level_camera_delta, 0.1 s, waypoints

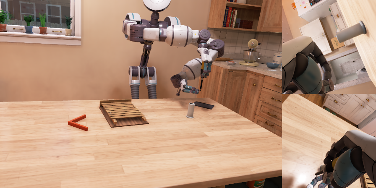R 438 267 1460, -5 99 11, 3 12 -99, 21, tips 22 39 153, 33 79 154, 9 81 154. L 428 396 1461, 83 7 -55, 53 18 83, 0, tips 24 -50 133, 28 -65 136, 9 -55 87. Base. Camera 539, 2 29 96, 100 -8 0

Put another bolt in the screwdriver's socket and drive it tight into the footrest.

R500498500500501500485t500522493i499492498m500488495 L499500501500499500501t500499500i501502498m500500500 B501499500
